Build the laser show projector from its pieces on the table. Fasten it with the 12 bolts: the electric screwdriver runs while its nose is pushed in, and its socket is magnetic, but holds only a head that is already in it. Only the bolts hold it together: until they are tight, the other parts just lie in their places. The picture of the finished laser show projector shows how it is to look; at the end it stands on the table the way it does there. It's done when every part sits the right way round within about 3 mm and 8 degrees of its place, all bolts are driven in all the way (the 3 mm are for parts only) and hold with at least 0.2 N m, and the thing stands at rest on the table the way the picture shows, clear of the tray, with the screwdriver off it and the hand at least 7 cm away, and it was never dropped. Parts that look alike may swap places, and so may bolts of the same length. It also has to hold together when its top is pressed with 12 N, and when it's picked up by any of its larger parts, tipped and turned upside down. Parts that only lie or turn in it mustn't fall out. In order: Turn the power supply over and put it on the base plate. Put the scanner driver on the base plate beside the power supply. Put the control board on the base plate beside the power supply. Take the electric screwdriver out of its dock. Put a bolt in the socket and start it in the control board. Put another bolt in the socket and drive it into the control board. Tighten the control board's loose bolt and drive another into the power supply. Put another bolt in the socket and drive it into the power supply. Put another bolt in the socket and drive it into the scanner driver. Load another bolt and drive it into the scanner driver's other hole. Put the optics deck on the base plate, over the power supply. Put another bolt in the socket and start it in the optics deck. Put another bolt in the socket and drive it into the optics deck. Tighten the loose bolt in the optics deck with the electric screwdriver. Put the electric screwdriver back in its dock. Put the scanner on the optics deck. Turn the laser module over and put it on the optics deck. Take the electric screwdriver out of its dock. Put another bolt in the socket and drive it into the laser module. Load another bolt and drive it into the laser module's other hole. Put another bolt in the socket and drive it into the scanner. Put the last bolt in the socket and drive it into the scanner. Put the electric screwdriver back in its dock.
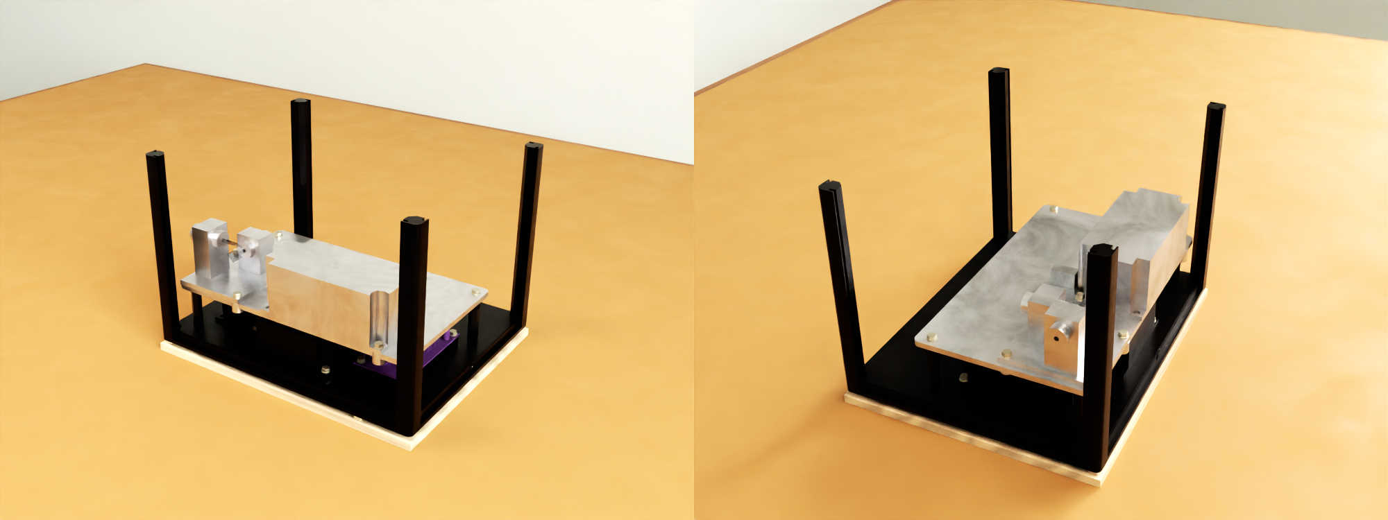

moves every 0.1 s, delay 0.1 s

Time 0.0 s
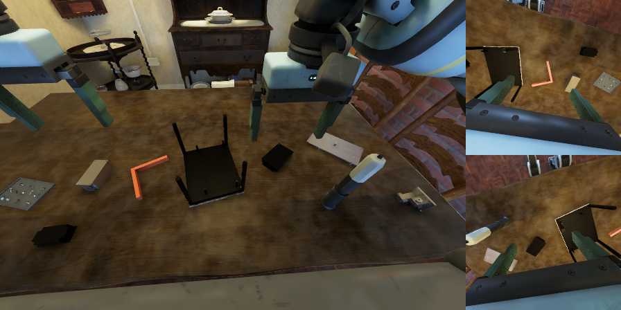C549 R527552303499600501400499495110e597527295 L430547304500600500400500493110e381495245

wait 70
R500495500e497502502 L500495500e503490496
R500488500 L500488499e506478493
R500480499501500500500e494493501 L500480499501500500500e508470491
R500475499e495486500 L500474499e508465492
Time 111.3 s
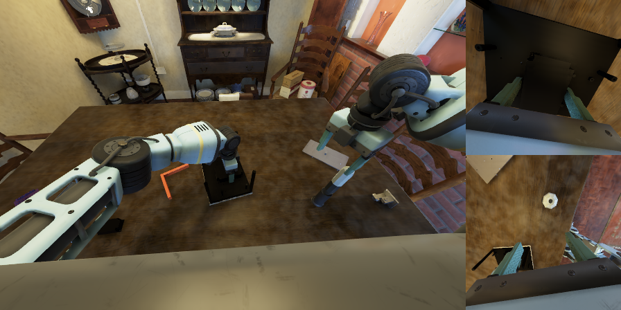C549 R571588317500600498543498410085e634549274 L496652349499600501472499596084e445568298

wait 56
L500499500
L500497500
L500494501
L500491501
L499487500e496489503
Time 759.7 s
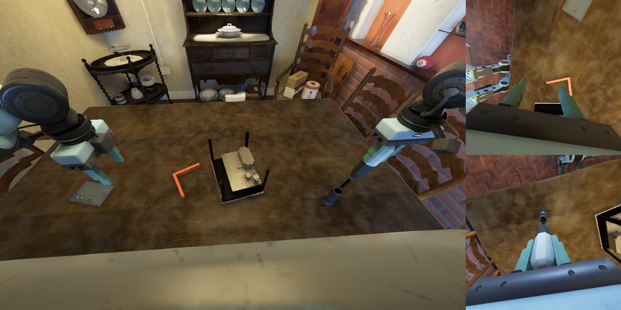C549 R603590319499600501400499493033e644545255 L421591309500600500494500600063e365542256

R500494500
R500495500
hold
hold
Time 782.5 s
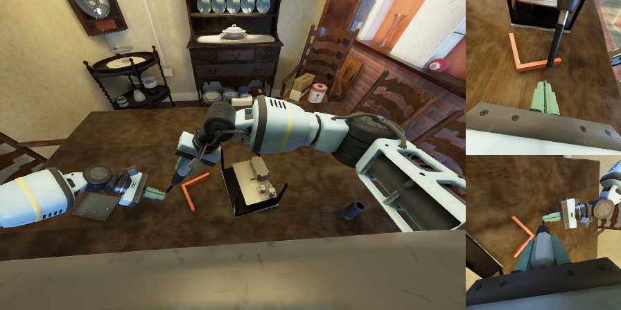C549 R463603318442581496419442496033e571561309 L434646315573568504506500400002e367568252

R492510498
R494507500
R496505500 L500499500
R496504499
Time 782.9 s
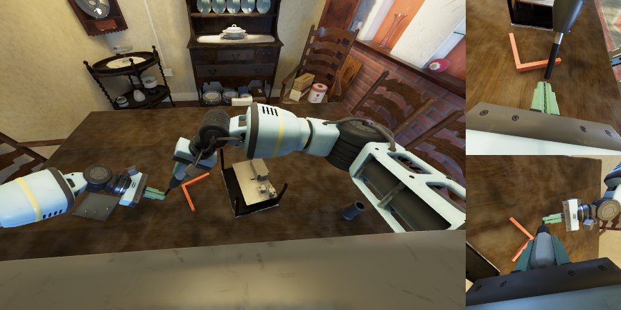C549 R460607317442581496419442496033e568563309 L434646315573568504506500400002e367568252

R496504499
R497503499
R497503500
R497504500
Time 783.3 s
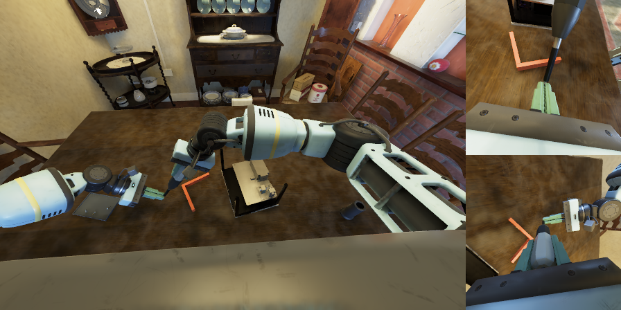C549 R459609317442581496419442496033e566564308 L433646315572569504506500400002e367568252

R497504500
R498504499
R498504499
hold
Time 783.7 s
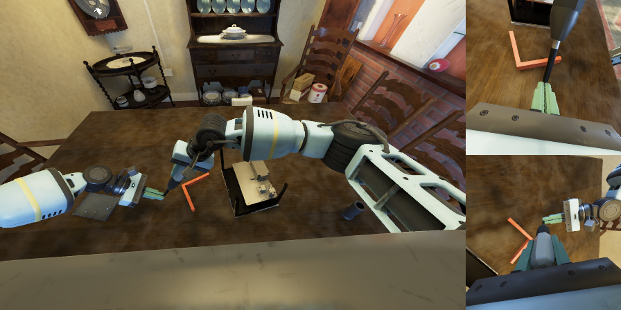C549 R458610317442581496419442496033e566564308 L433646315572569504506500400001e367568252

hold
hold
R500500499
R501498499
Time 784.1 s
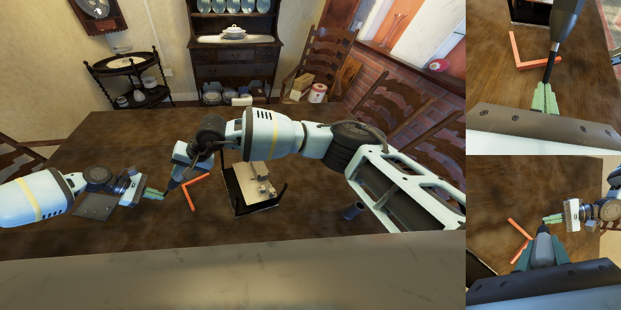C549 R458610317442581496419442496033e566565308 L433646315572569504506500400001e367568252

R501497499
R501498499
hold
hold
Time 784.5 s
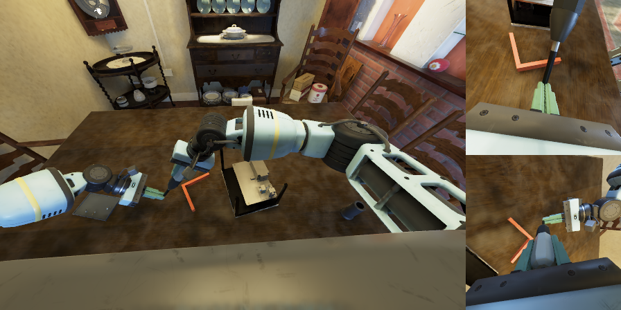C549 R458609317442581497419442496033e566564308 L434646315573569504506500400001e367568252

hold
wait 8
L500499500500500499523
L501500500
L501501499500500500500
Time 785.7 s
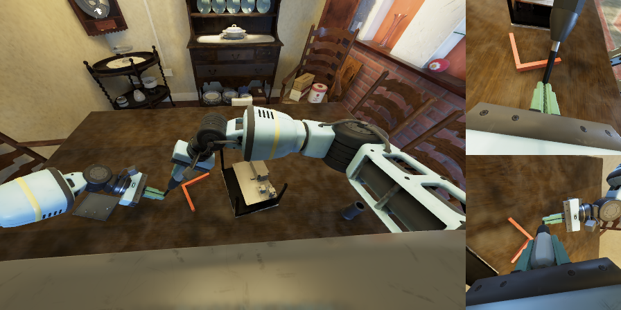C549 R458609317442581496419442496033e566564308 L434645315573568504506500400010e367568252

hold
hold
hold
hold
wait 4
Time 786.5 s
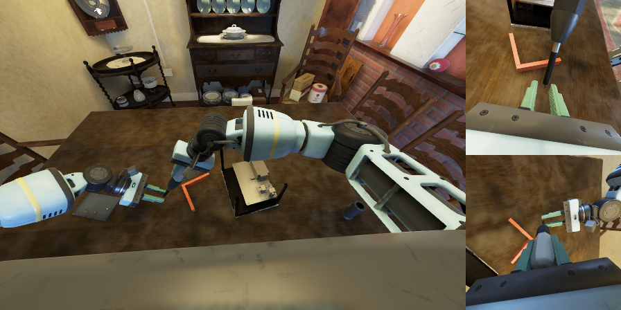C549 R458609317442581496419442496033e566564308 L434646315573568504506500400024e367568252

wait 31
R501497500 L499501500
R503495500 L497502499500500500503
R505493500500500500500 L493504499501500501500
R508491501 L488506499502501503492
R513487502500500498500 L480507498503503505500
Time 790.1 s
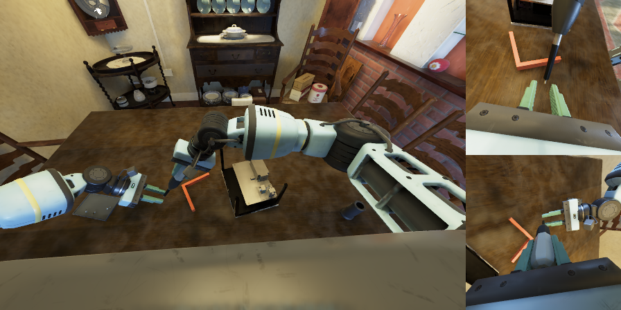C549 R459608317442581496419442496033e567564308 L433647315573569504506500400027e367569251

R518485504500500497500 L472507497504505507500
R524484505501500496500 L464507496506507510500
R530485505501500494500 L457507495506509513496e494489493
R535486507501500491500 L449505494507511515500
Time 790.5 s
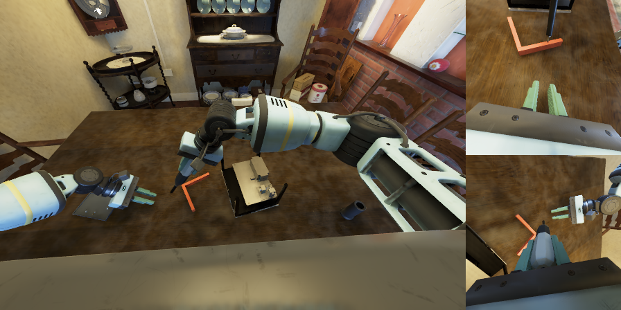C549 R467603318446584496416445495033e573559309 L421650313565576504498507400019e365567249

R537488508500500491500 L445502494507513516500
R538488508501500491500 L444500493507514517500
R538486509501500490500 L445499493506514517496
R536487508501500490500e516480497 L445500494505514517500e496489493
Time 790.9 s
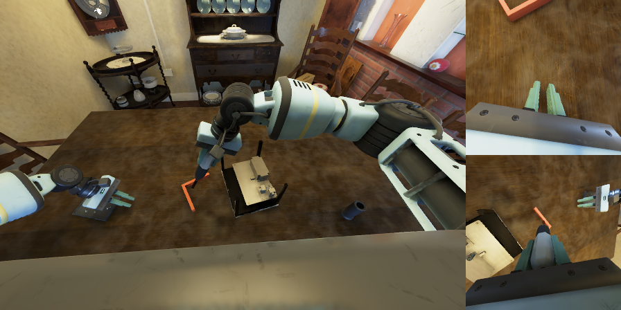C549 R483597322458591498409458495033e581552309 L397651311546589502477515404015e362562244

R535488508501500490500 L445502495504515517500
R535489508501500490500 L446501497503515517500
R535489508501501490500 L447501497502514516500
R536490509501501490500 L452500498502513514500
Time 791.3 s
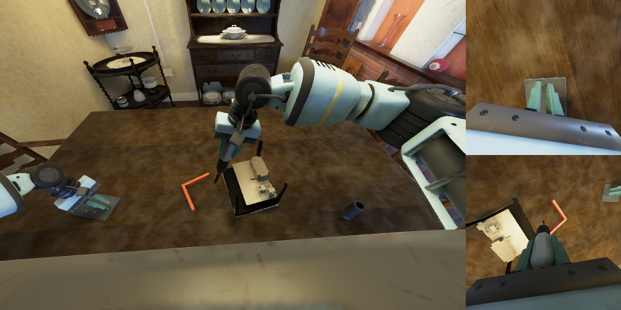C549 R499592325472596499404472494033e588545308 L373652309523597501453512413011e361559242

R537491509501500491500 L459501497501512512503
R536494508501500491500 L470502497500509510500
R534495507501500491500 L478503498500507508496
R530497506501500492500 L486503499500504505500
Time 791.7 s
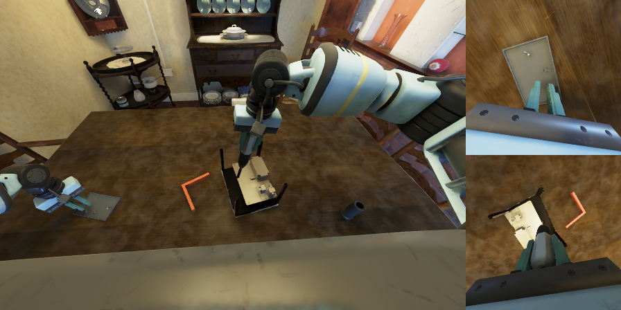C549 R514589329486599501401486495033e594540305 L355652308505600500437503422014e360558241

R525498505501500493500 L492502500500502503500
R519500503500500494500 L497501500
R513501503500500496500e504495498
R507502502
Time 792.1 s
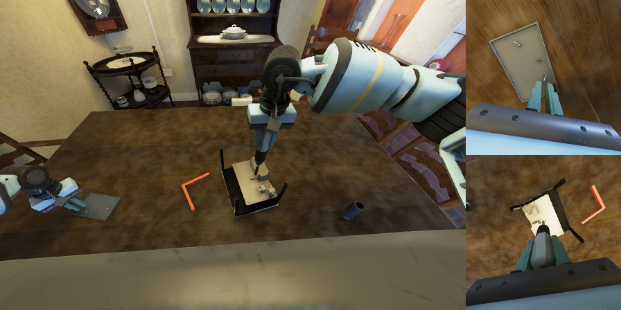C549 R526589331497600501400498494033e598539304 L351653307500600499433500425010e360559241

R503501501500500499500
R501501500
hold
hold
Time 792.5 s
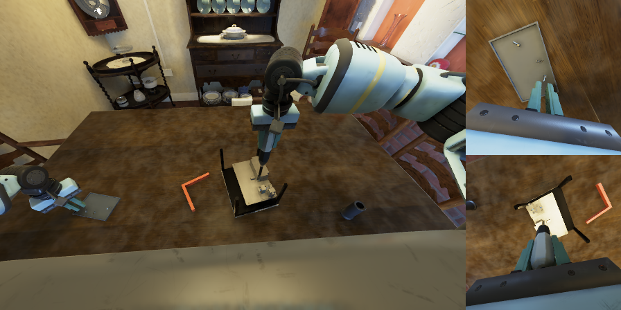C549 R528590332500600501400500494033e599538303 L351653307500600500434500425010e360559241

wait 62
R499500500
R499502501
R499504501
R500504500
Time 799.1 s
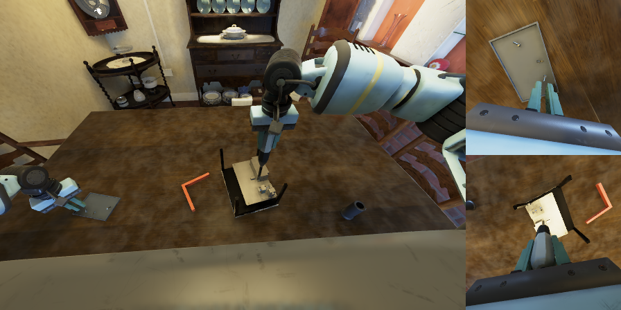C549 R527591332500600501400500494033e598538303 L351653307500600500434500425010e360559241

R500504500
R500504500
R500504500
R500505500
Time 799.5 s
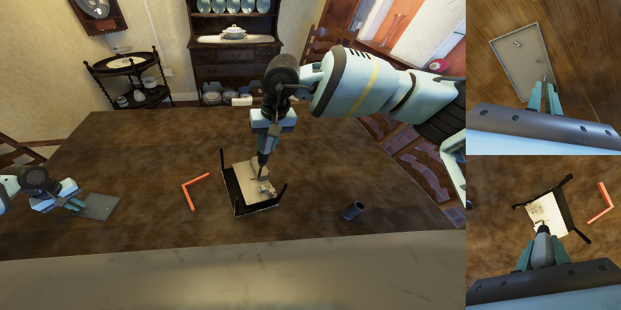C549 R527593332500600501400500494033e598539303 L351653307500600500434500425010e360559241

R501505500
R501504501
R500502501
R500502501
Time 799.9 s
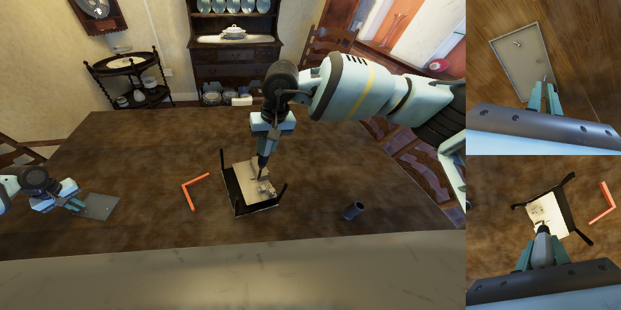C549 R528596332500600501400500494033e599541303 L351653307500600500434500425010e360559241

R500502501
R501503501
R501503501
R500504501
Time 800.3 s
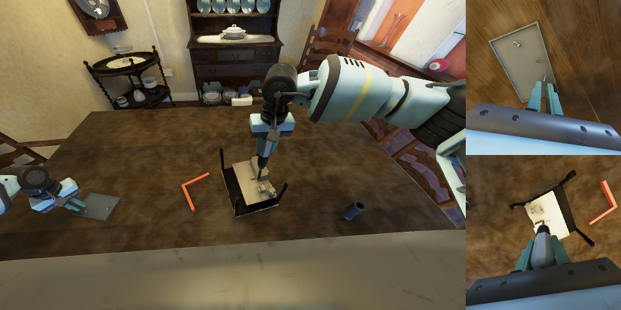C549 R528597333500600501400500494033e599542304 L351653307500600500434500425010e360559241

R500504501
R500504500501500500500
R500504500
R500504500
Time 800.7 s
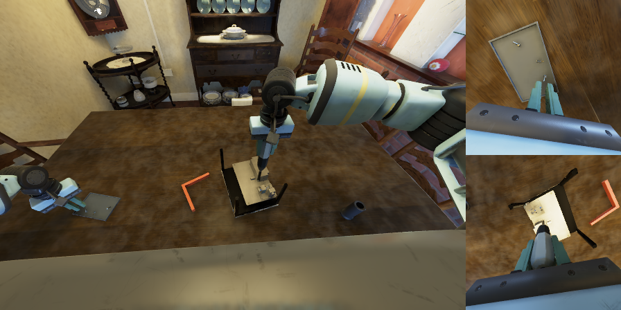C549 R528599333500600501400500494033e599543304 L351653307500600500434500425010e360559241

R500504500
R500504500
R500504500
R500504500
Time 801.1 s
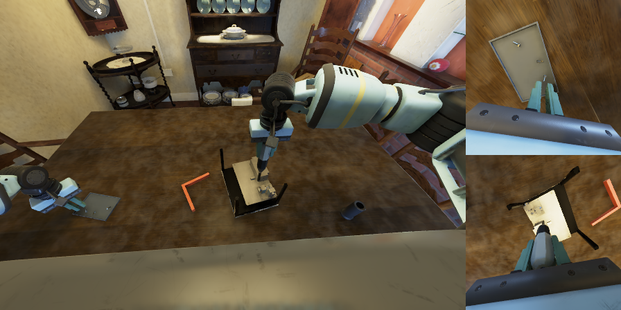C549 R528602333500600501400500494033e599544304 L351653307500600500434500425010e360559241

R500503501
R500499500
hold
hold
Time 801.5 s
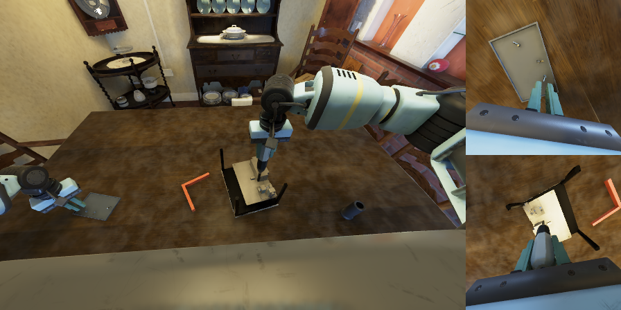C549 R528603333500600501400500494033e599544304 L351653307500600500434500425010e360559241

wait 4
R500501500
R500503500
R500504500
R500504501
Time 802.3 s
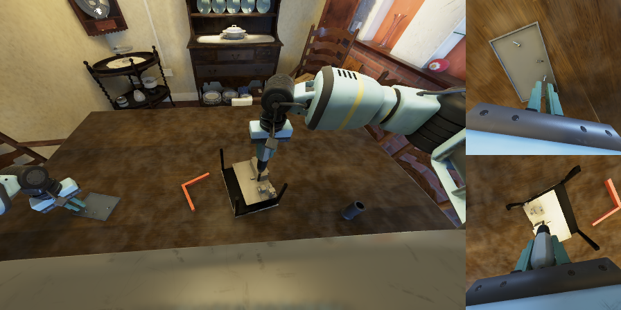C549 R528603333500600502400500494033e599545304 L351653307500600500434500425010e360559241

R500504501
hold
hold
R501503500
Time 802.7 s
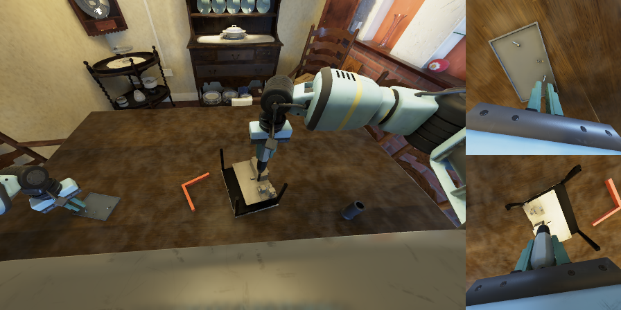C549 R528603333500600501400500494033e599545304 L351653307500600500434500425010e361559241

hold
hold
Re500511500
R500503500 L500501500
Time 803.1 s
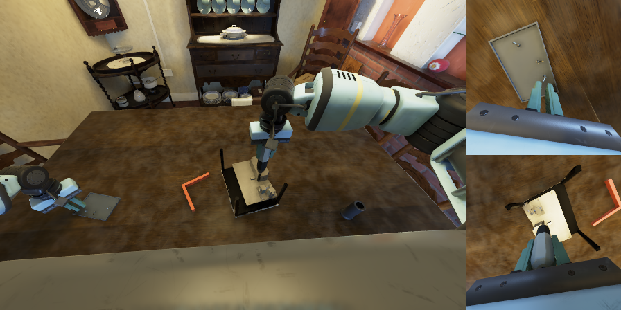C549 R528604333499600502400500494033e599545304 L351653307500600500434500425010e361559241

R500505501 L500503500
L500505500
L500508499
L500510500
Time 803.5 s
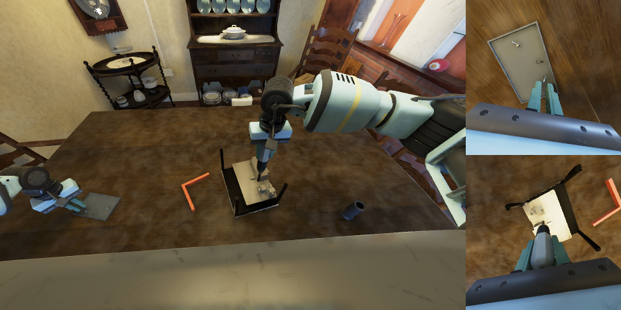C549 R528604333500600501400500494033e599548304 L351654307500600500434500425010e361559242

R501504500 L501511501
L501510502
R500504500 L500507501
R500504500 L500504500
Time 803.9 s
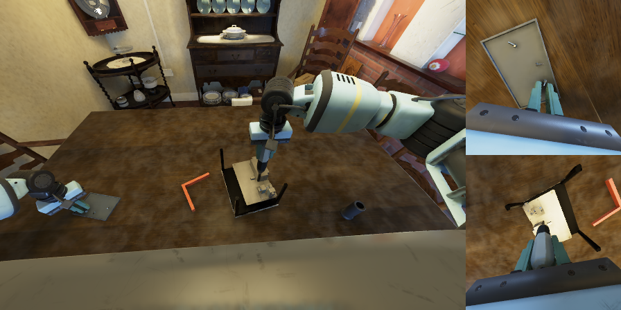C549 R528604333499600502400500494033e599548304 L351659307500600500433500425010e362561243

R500505500 L500502500
L500501500
L500501500500500500490
hold
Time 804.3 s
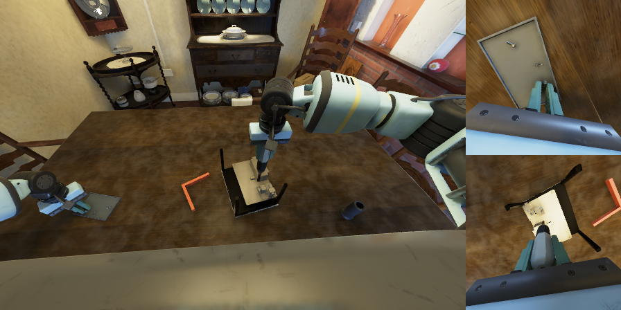C549 R528604333500600502400500494033e599548304 L351660307500600500434500425010e362562244

hold
hold
R500505501
hold
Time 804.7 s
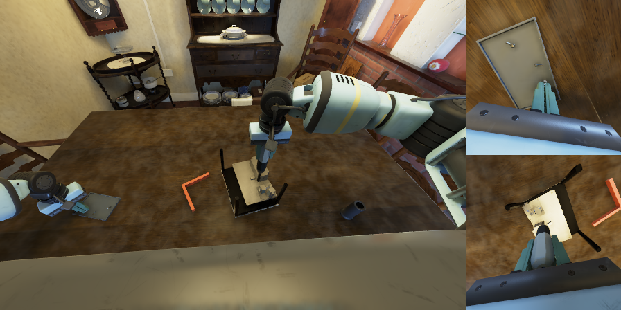C549 R528604333500600502400500494033e599548304 L351660307500600500434500425001e362562243

hold
hold
hold
L500500501
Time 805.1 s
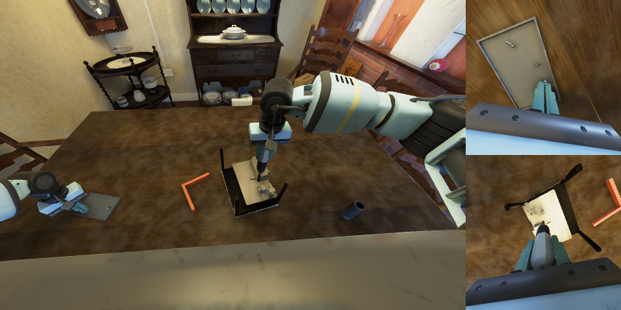C549 R528605333500600502400500494033e598548304 L351660307500600500434500425001e362562243

L500497501
R501505500 L500493500
L500487501
L500484501
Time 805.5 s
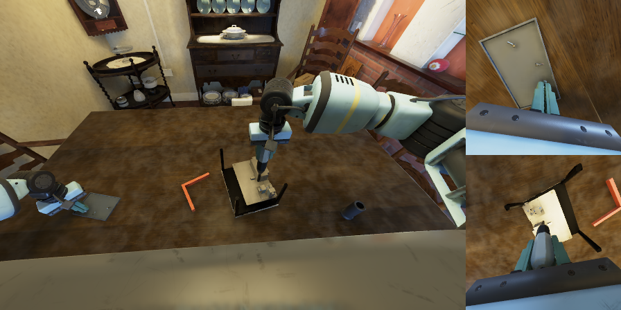C549 R528605333500600502400500494033e599548304 L351658307500600500433500425002e361561243

L501487501
L500491500
hold
hold
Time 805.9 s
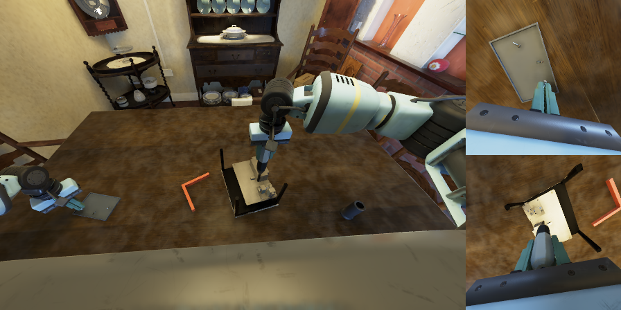C549 R528605333499600502400500494033e599548304 L351653307500600500434500425002e360559241

hold
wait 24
L502500500
R500504500 L505499501500499499500
R500502500 L510499502500497497500
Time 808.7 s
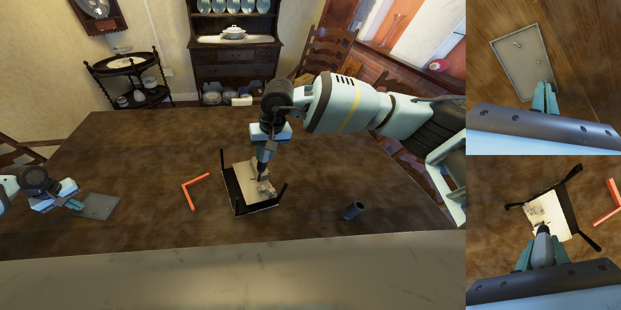C549 R528605333500600502400500494033e599548304 L351652307500600500433500425002e360559241

R501501500 L516499502500495495500
R501499501 L522498503500493493500
R500496501 L529496504500492491500
R499492500 L537495504499490489500
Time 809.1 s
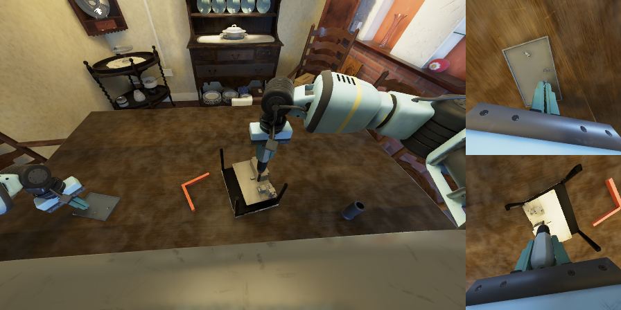C549 R528604333499600502400499494033e599548304 L358652308507600500439504421002e360559240

R499487500 L543495504499488488500
R499480500 L548494504498487486500e501499504
R499478500 L550495503497487486500
R500476499 L551496504497488486500
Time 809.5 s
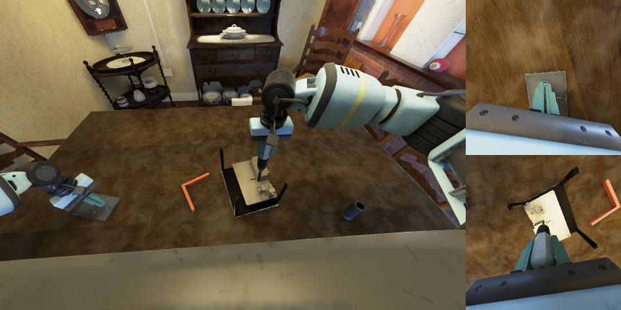C549 R528599333500600501400500494033e599545304 L376649309524597501455512411002e360559241

R500474499 L551498504496488485500
R500473499 L550497504496488485500
R499472500 L548497504495488486500
R499472499 L546496504494488486500e505505509
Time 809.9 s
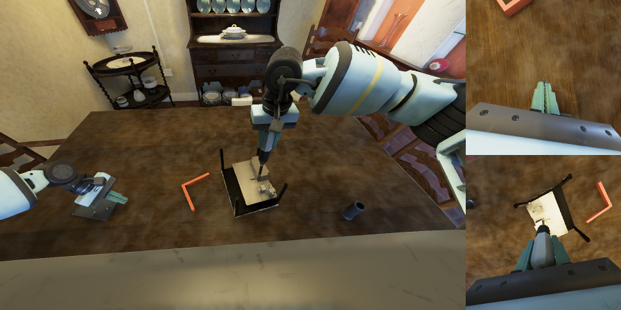C549 R528588332499600502400500494033e598540303 L399648311544590502475514404002e362561243

R497473499500500501500 L546496504494489486500
R493477498500500502500 L544496504494490486500
R488483497500500503500 L542498504494491487500
R483488496500500505500 L536497505495492489500
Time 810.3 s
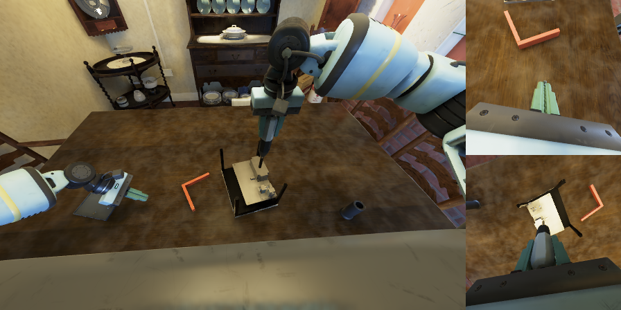C549 R526578332498600502400498494033e597536304 L419646314561579503495508400002e364565248

R478494495499500507500 L528498504495494492500
R474501494499500508500 L520498503496496494500
R471508493499500509500 L513499501498497496500
R467512492499500510500 L507500499499499497500
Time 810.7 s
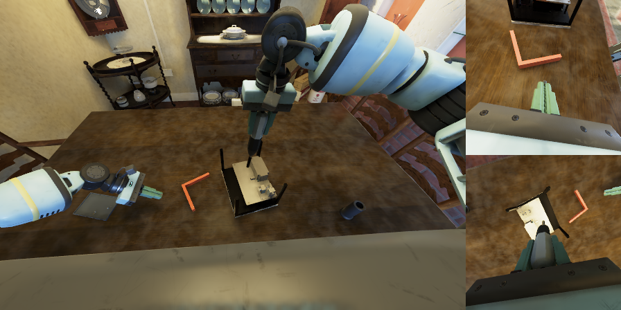C549 R517575330489599501401489495033e594536305 L432645316571570504505501400002e366569251

R464512491499500511500e490511505
R464511491500500511500 L500500500500500500500e499497502
R465512490500500511500 L500500500
R464512490499500511500
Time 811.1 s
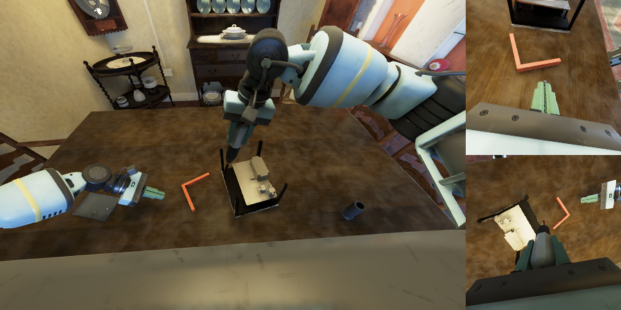C549 R502580326473596500404474495033e589541307 L434645315573569504506500400002e367569251

R465514490499499510500
R465515491499500511500
R465516491499500511500
R466517491499500510500
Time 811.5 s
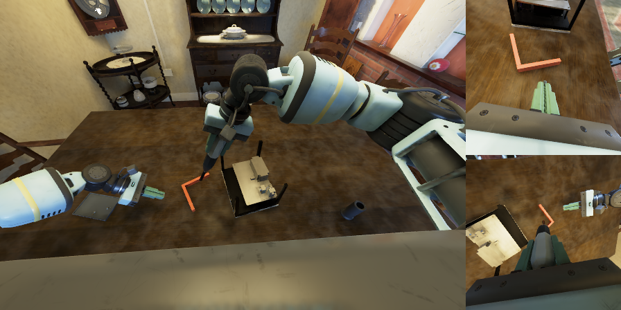C549 R486587322458591498409458495033e583549308 L434645315572569504506500400002e367568251

R467517492499500509500
R470516494499500508500
R474515495500500507500
R479514496500500505500
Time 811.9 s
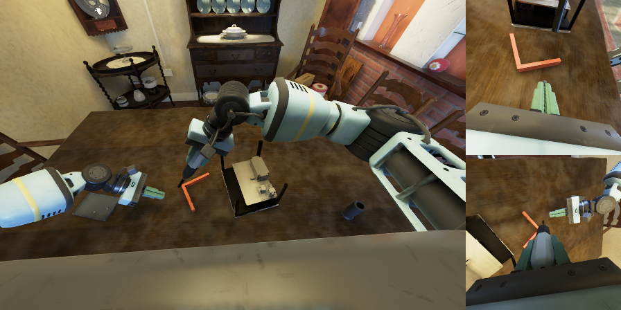C549 R472595319447585497416447496033e576557309 L434645315572569504506500400002e367568251

R485511498500500504500
R490508499
R494506499
R497502500
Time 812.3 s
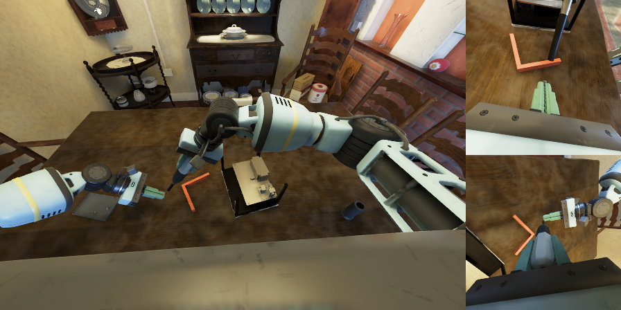C549 R465600317442582497419442496033e572562309 L434645315572569504506500400002e367568251

hold
hold
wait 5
R501499500499500501500
hold
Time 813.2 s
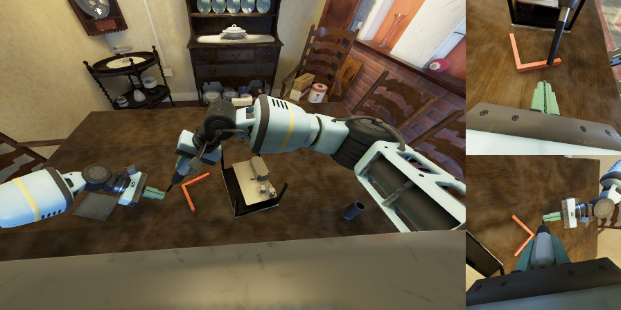C549 R464601318442582497419442496033e571562309 L434645315572569504506500400002e367568251

R500499500
hold
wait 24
R499501500
R497503499
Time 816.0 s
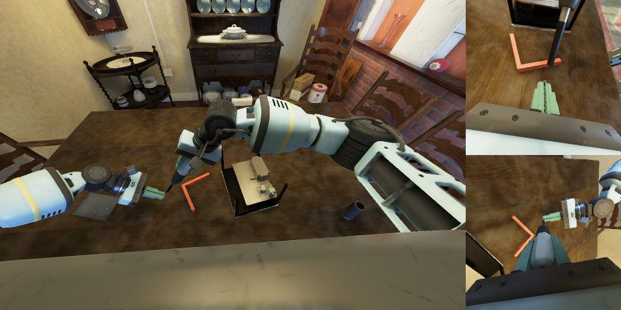C549 R464601318442581496419442496033e571563308 L434645315572569504506500400002e367568251

R494506499
R492507499
R492508499
R493507499
